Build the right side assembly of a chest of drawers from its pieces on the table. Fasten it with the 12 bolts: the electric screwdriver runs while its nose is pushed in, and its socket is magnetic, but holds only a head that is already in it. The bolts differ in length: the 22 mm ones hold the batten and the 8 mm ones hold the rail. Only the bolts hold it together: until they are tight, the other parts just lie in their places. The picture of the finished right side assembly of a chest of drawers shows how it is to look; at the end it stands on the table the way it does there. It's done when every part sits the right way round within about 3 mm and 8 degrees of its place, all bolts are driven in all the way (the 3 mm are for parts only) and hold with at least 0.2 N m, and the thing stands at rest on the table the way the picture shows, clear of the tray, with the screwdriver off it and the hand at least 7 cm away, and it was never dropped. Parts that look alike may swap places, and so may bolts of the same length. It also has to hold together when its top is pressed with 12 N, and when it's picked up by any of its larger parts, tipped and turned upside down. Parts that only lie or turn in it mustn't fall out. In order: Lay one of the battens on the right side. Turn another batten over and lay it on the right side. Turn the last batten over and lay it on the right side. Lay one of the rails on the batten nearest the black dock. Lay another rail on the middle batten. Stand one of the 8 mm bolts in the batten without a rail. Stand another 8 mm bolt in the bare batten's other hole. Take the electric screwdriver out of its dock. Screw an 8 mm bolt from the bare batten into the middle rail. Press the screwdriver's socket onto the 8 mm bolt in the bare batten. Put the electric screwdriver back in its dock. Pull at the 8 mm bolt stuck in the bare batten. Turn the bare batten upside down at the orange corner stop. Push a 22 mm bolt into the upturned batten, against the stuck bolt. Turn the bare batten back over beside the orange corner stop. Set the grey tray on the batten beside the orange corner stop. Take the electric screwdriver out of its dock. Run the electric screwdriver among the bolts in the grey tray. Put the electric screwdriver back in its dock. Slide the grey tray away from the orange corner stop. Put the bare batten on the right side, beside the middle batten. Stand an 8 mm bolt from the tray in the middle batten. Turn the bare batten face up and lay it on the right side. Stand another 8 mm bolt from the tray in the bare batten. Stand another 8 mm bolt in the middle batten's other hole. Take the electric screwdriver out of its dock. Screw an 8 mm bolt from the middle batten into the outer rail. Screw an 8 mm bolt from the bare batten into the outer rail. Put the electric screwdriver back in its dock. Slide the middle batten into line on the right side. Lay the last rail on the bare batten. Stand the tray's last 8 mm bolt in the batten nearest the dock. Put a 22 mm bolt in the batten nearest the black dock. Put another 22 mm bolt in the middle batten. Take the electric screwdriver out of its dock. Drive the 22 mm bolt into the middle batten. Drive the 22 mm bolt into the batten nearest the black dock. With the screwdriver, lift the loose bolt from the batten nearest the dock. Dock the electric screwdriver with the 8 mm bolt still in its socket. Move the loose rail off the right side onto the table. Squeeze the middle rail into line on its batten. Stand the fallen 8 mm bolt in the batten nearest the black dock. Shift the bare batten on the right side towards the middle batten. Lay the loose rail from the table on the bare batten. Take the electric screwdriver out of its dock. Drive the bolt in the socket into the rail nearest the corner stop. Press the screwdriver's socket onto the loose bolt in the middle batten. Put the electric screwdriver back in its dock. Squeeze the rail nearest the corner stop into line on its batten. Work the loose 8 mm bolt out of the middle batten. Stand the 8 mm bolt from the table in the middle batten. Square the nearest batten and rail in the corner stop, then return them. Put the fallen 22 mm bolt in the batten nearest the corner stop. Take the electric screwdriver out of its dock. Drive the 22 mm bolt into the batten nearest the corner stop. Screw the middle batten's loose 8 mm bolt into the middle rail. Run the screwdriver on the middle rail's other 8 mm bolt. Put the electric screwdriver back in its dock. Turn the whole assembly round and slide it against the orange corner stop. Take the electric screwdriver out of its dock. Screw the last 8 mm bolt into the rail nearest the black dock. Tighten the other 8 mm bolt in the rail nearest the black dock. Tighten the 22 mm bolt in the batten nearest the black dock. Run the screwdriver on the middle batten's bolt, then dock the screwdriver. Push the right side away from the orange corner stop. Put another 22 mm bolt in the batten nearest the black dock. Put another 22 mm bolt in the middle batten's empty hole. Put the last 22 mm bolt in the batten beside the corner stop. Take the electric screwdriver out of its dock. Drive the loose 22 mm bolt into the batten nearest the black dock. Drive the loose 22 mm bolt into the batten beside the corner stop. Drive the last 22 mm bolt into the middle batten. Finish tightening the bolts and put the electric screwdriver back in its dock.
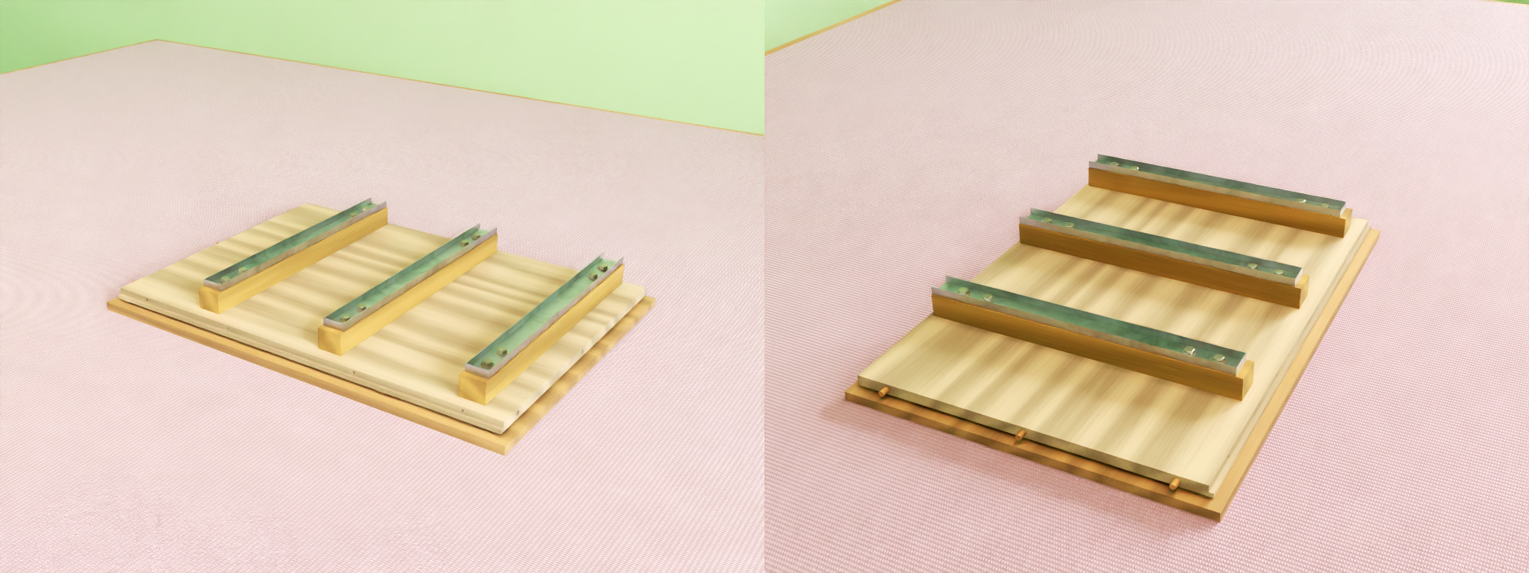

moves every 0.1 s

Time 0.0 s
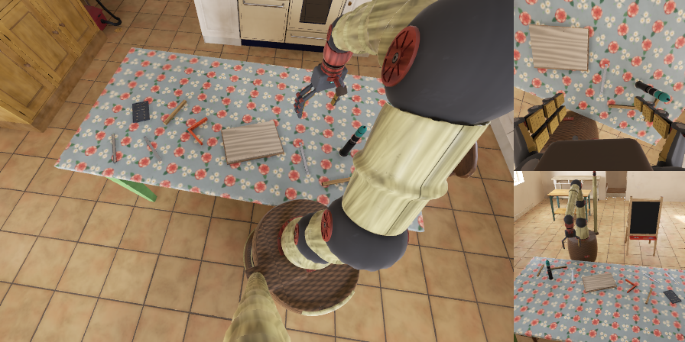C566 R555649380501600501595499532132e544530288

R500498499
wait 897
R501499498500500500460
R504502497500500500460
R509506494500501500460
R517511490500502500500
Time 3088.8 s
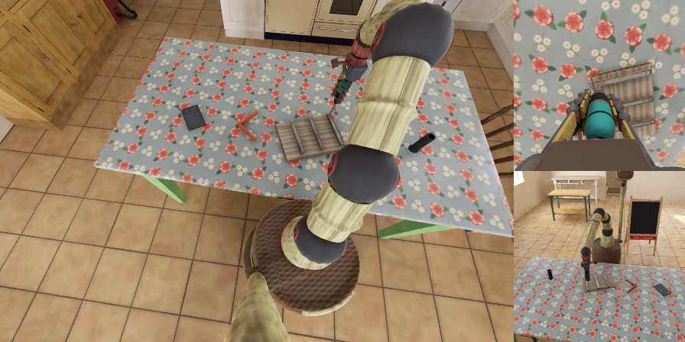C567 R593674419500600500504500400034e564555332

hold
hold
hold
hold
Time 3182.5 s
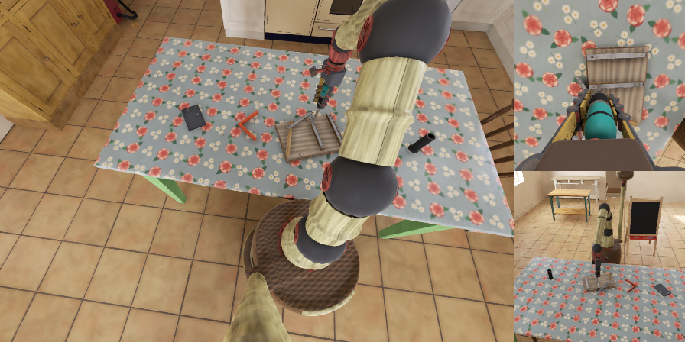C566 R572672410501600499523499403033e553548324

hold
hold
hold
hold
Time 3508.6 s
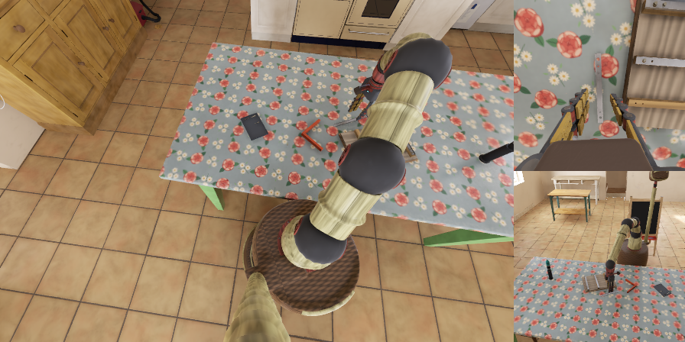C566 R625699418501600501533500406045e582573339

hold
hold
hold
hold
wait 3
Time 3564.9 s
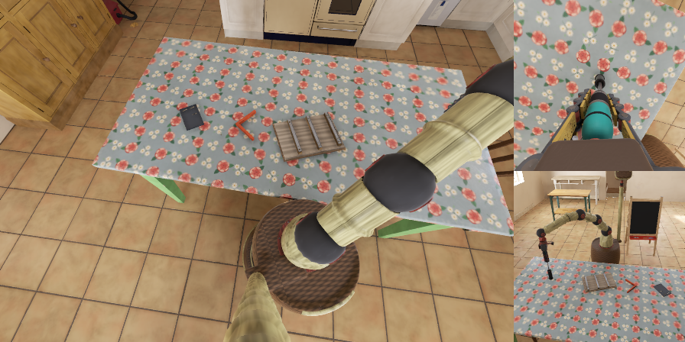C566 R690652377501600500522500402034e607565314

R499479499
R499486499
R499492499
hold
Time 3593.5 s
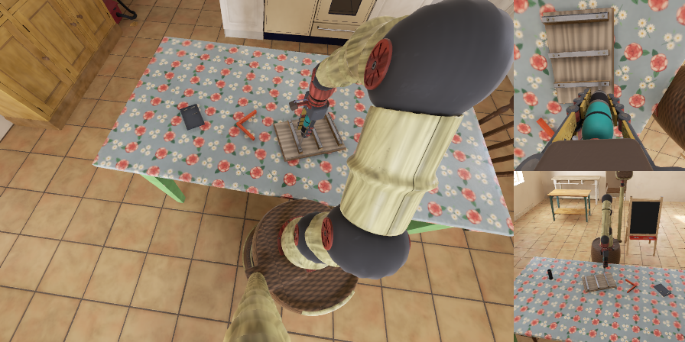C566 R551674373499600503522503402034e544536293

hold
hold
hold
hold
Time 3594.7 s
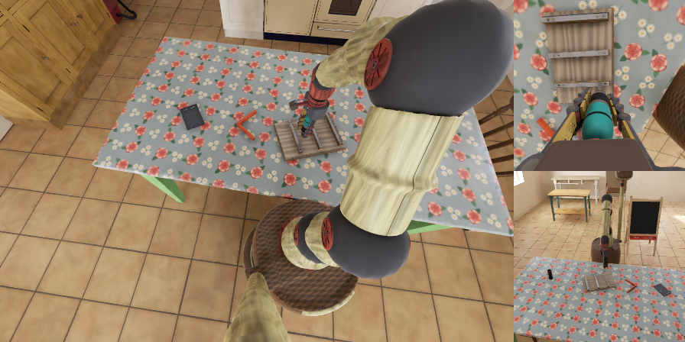C566 R551674373499600503522503402034e544536293

hold
hold
hold
hold
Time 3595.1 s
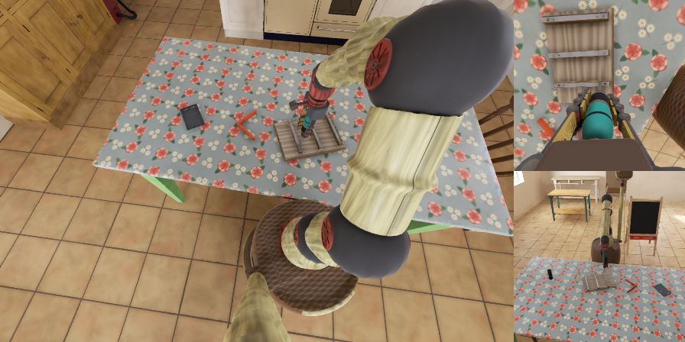C566 R551674373499600503522503402034e544536293

hold
hold
hold
hold
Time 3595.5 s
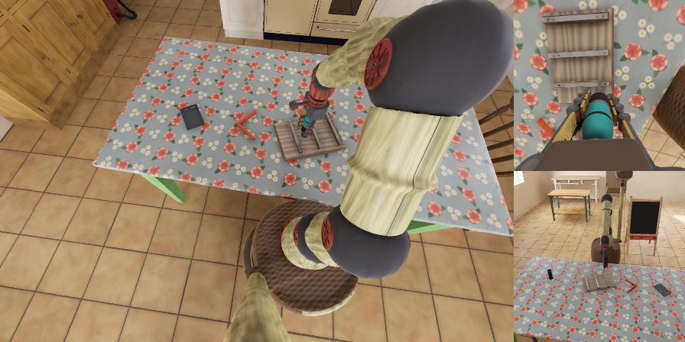C566 R551674373499600503522503402034e544536293

hold
hold
hold
hold
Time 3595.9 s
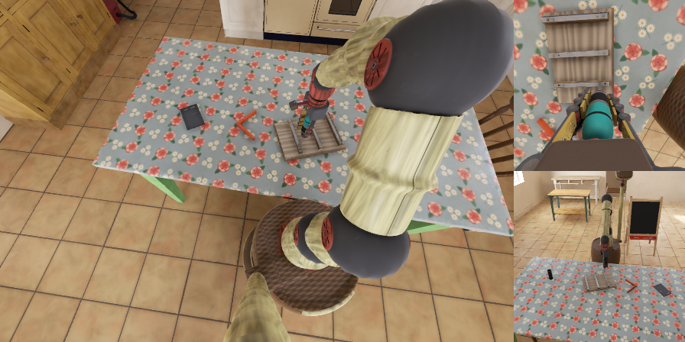C566 R551674373499600503522503402034e544536293

hold
hold
hold
hold
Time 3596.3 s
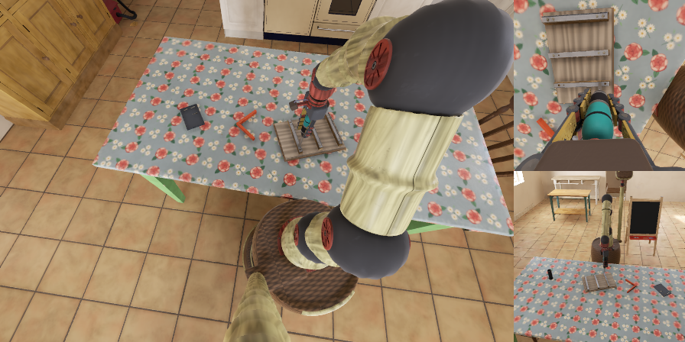C566 R551674373499600503522503402034e544536293

hold
hold
hold
R500498499
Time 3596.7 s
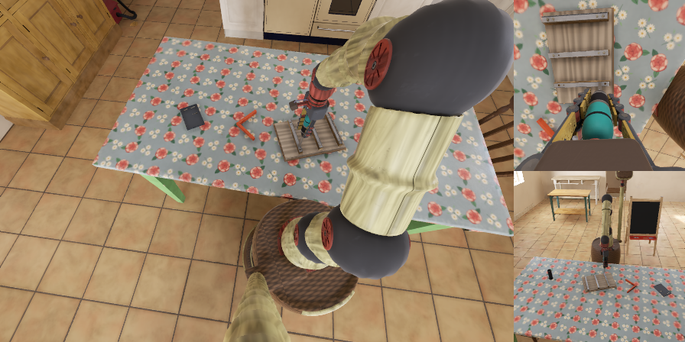C566 R551674373499600503522503402034e544536294

R500500499
R500502498
R500503498
R500503498
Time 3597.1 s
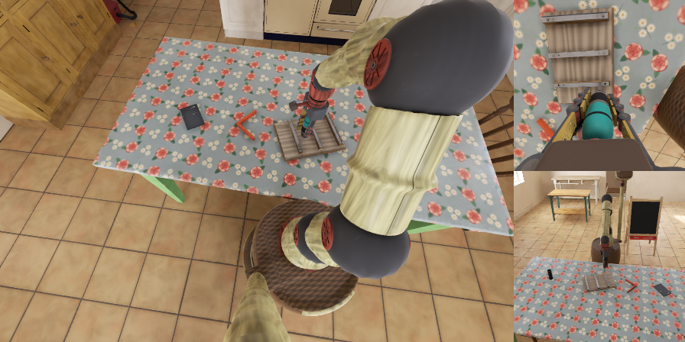C566 R551674374499600503522503403034e544536294

hold
hold
hold
R501502498
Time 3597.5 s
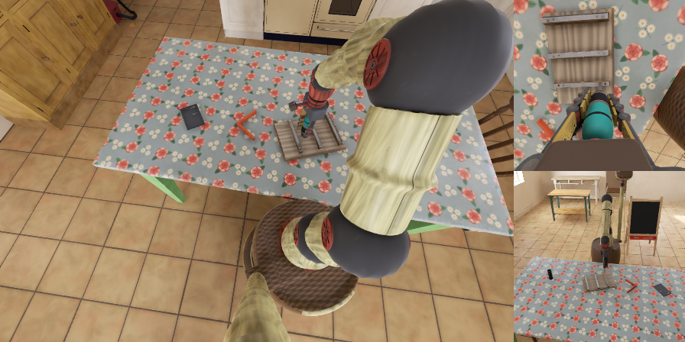C566 R551675374500600503522503402034e544536294

hold
hold
R500502498
hold
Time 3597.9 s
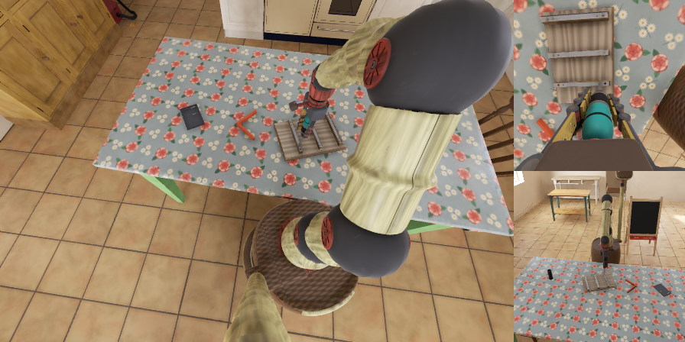C566 R551675374499600503522503403034e544536295

R500502498
hold
R500502498
hold
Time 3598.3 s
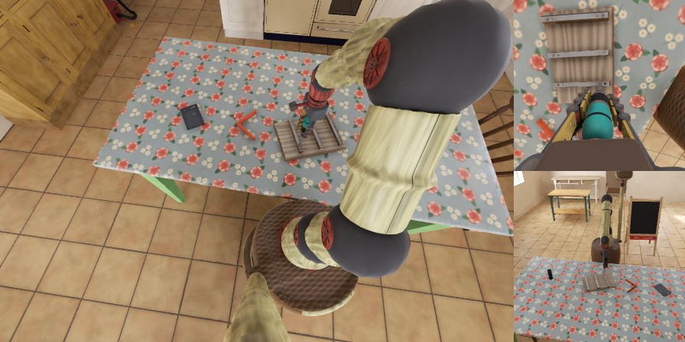C566 R551675374500600503522503403034e544536295

R500503498
hold
hold
hold
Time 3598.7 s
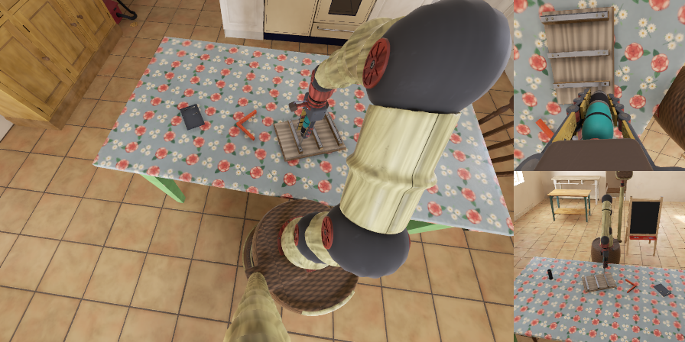C566 R551675374500600503522503403033e544536295

hold
hold
hold
hold
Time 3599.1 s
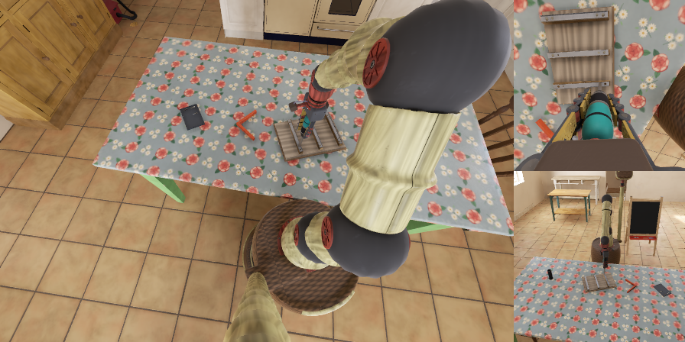C566 R551675374500600503522503403034e544536295

R500502498
hold
hold
R500502498
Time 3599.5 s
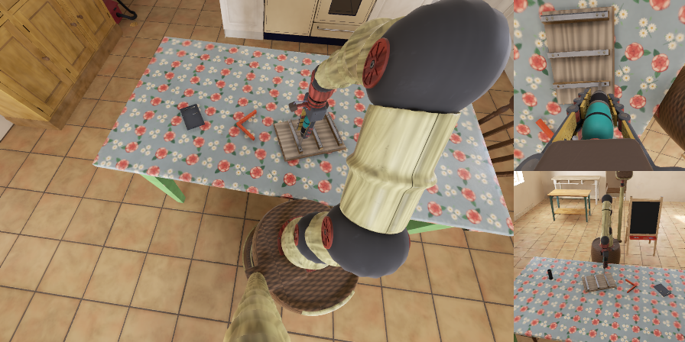C566 R551675374500600503522503402034e544536295

hold
hold
R500502498
hold
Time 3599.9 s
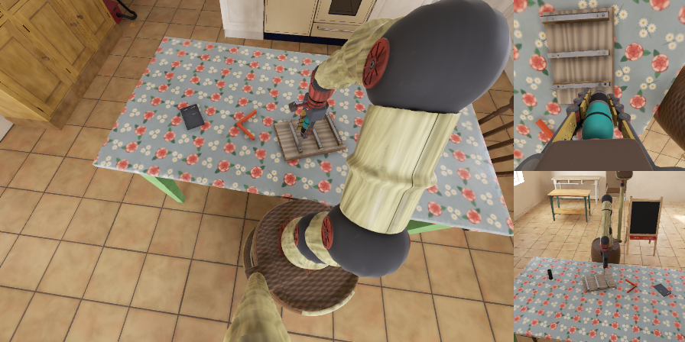C566 R551676374500600503522503403033e544536295

hold
hold
hold
hold
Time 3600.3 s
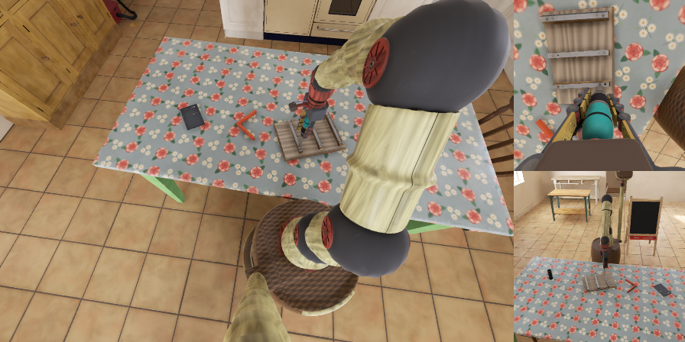C566 R551676374500600503522503403033e544536295

hold
hold
hold
hold
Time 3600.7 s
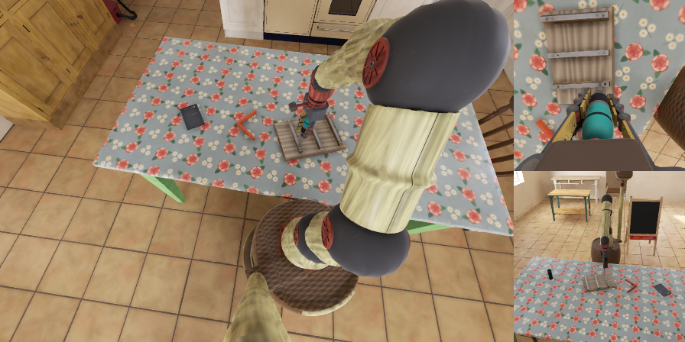C566 R551676374500600503522503403033e544536295

hold
hold
hold
hold
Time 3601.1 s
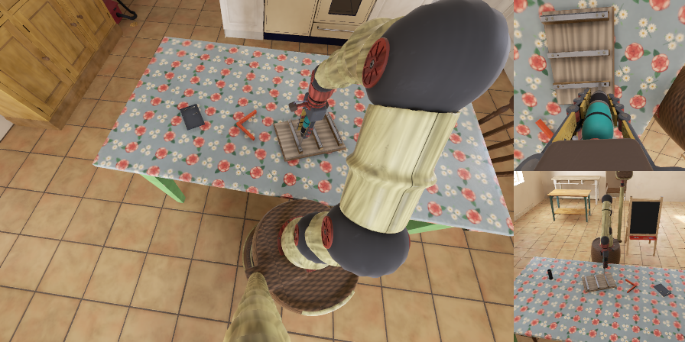C566 R551676374500600503522503403033e544536295

hold
hold
hold
hold
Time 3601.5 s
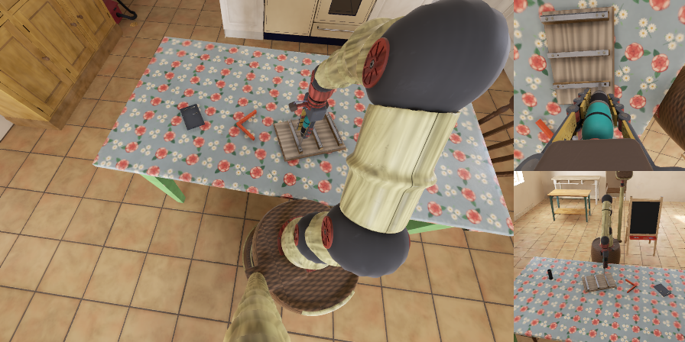C566 R551676374500600503522503403033e544536295

hold
hold
hold
R500500498
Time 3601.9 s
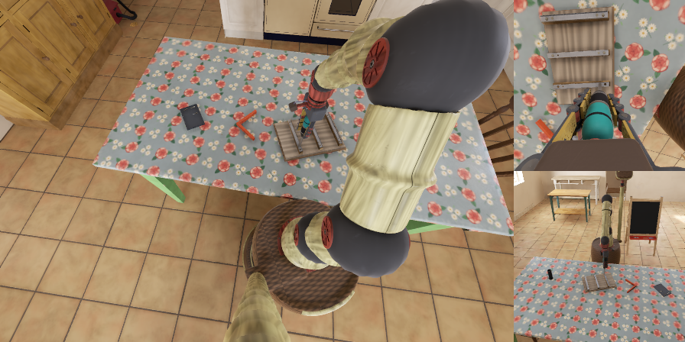C566 R551676374500600503522503403033e544536295

R500498499
hold
hold
hold
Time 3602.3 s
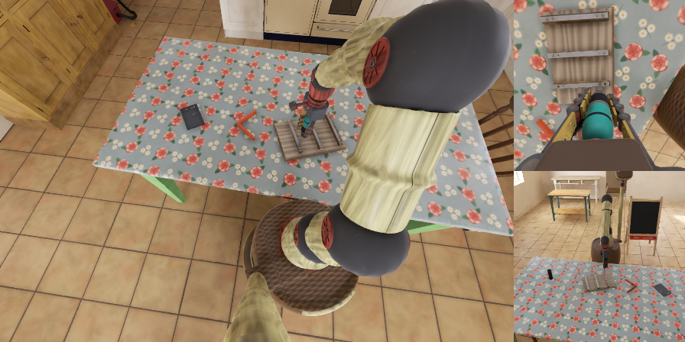C566 R551675374500600503522503402033e544536295

R500500500500500500500
R499500501498500500500
R499501502497500500500
R499501503496500499500
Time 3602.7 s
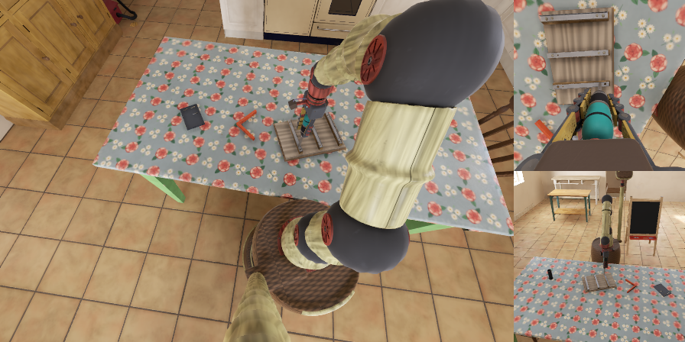C566 R551675375500600500522500402033e544537297

R499501504496500499500
R499501505495500499500
R499501506494500499500
R499502507493500499500
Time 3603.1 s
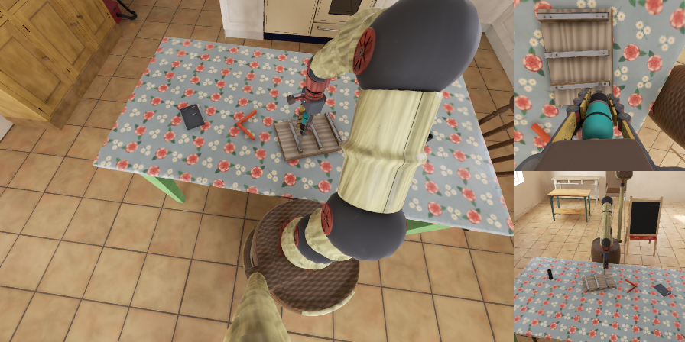C566 R550675378502600492522491403034e544539304

R498502508492500498500
R497502508492500498500
R497503508492500498500
R498503508492500498500
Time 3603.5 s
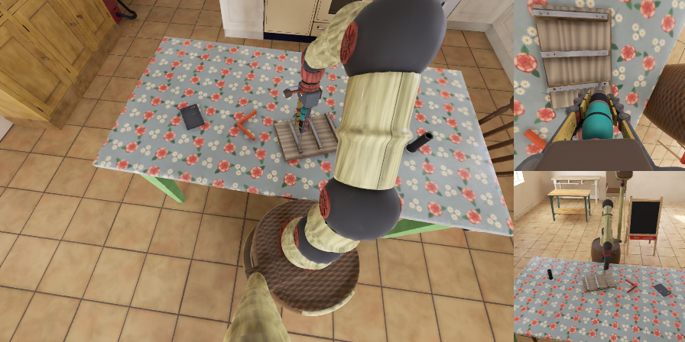C566 R549676381505598479521479405034e543543314

R498504508492500499500
R498504508492500499500
R498504508493500498500
R498504507494500498500
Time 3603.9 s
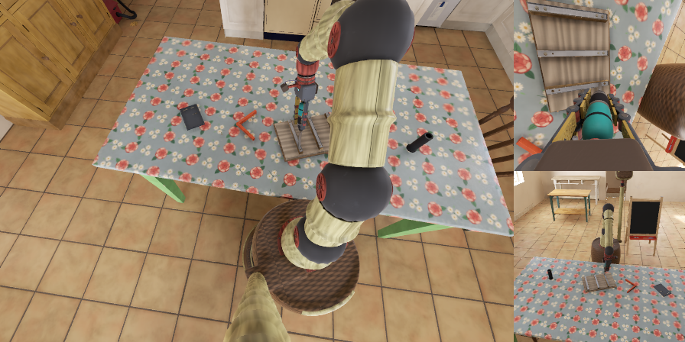C566 R548677385508594466520465408033e542549325

R499504506495500499500
R499504504496500500500
R498504503497500499500
R498502502
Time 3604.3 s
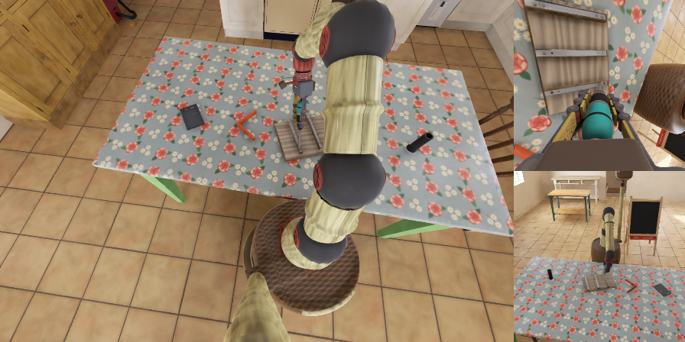C566 R548678388510590458520457412033e541554332

R499501501
R499501501
R499501502
R499501503
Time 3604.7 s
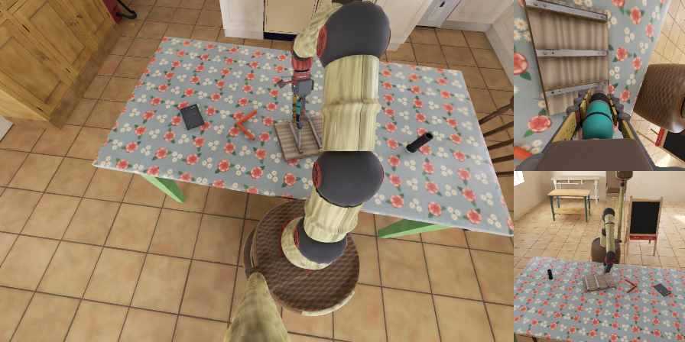C566 R547678389510590457519456412033e541555334

R499500503
R499499503
R499497503
R499493502
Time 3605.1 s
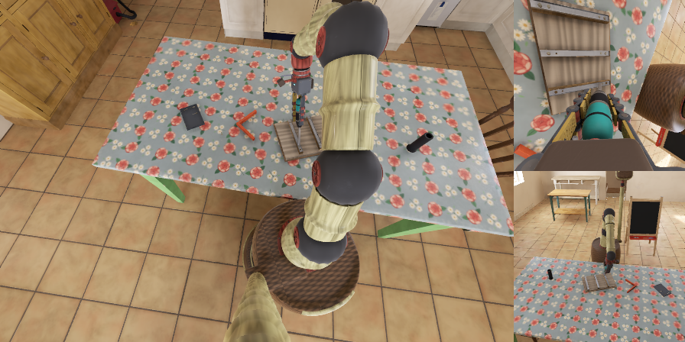C566 R547678391510590457519456412033e541556334

R499489501
R500486500
R500487500
R500491499
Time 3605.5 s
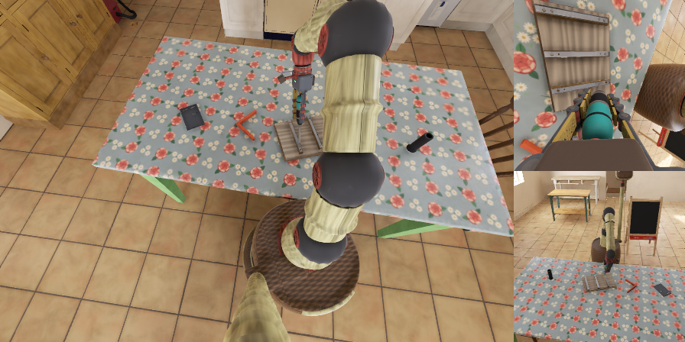C566 R547674391510591459520458411033e541554332

hold
hold
hold
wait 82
R500497500
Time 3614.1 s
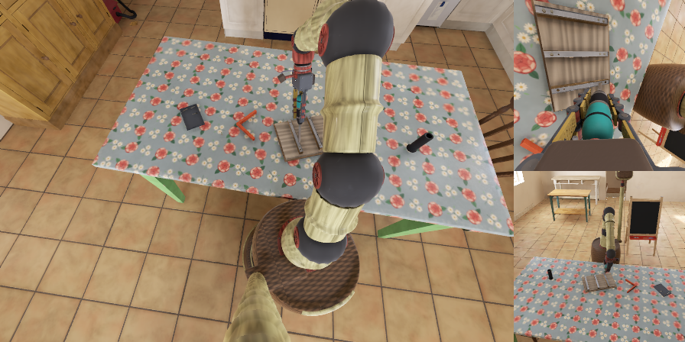C566 R547673391510591459520458412033e541554332

R500494500
R502491502501500501500
R507489506504500501500
R513488512507500502500
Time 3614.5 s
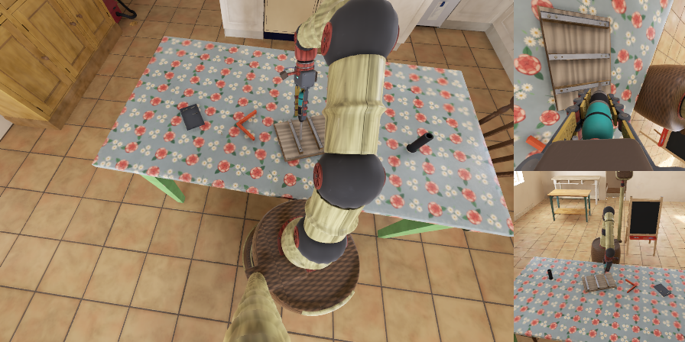C566 R549671393509592462520461410033e542553331

R518487518511500502500
R523487523514500503500
R526489526516499503500
R528492527516500503500
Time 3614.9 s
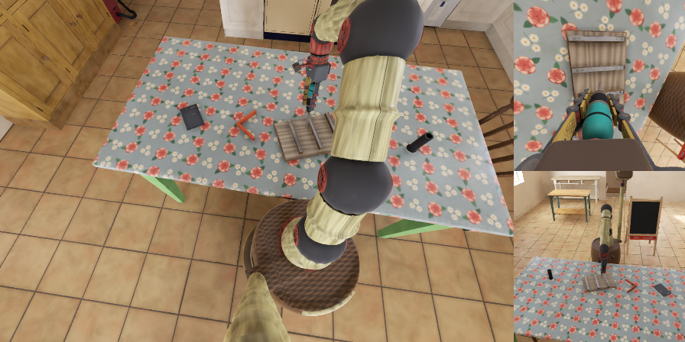C566 R557667403505597478522478405033e547549326

R527495527516500503500
R524499523515500503500
R519502517512500502500
R513503511509500501500
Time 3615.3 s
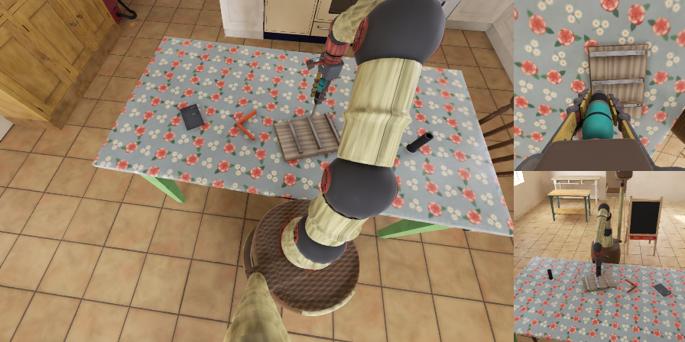C566 R568668414500600500522500402033e551548324

R506503506
R501502502502500500500
R500501500
hold
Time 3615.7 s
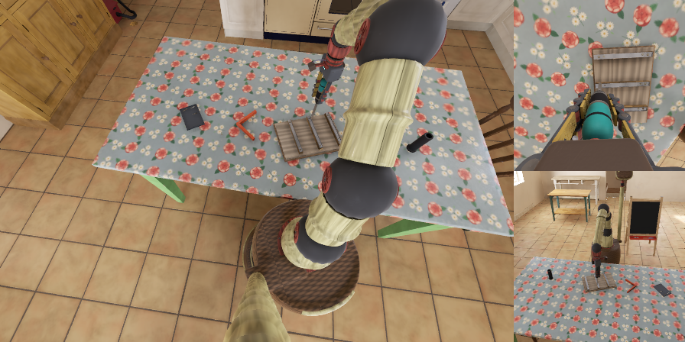C566 R569670415499600503522503402033e553548324

R500498498
hold
hold
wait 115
R499496498501498500500
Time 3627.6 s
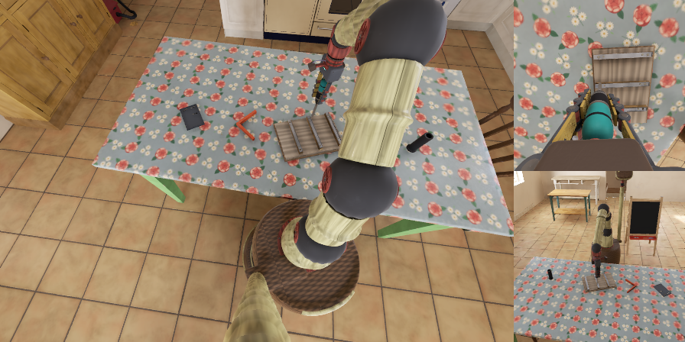C566 R569670415499600503522503403033e553549324

R499494498501496500500
R499493499500492500500
R499493499500488500500
R498495499500482500500
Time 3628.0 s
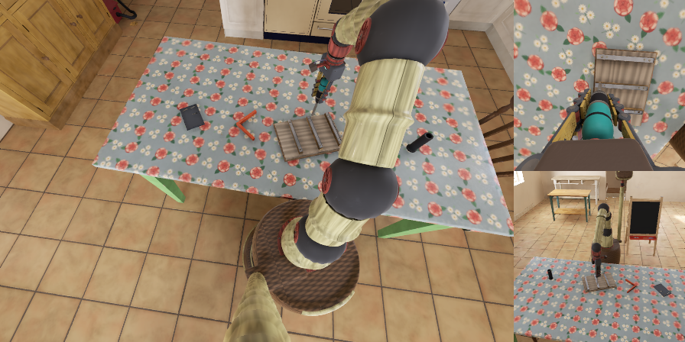C566 R569668415499600503536503407033e553548323

R498495499500477500500
R498496499500474500500
R498497499500473500500
R498498499500472500500
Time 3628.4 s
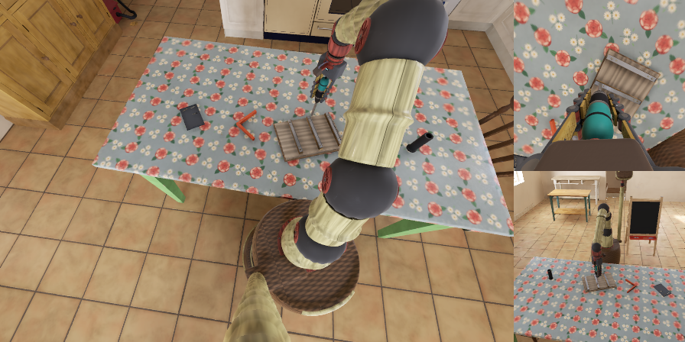C566 R569668415498600502569502428033e553548323

R498498499500472500500
R498497499500472500500
R498497499501472500500
R498497499501472500500
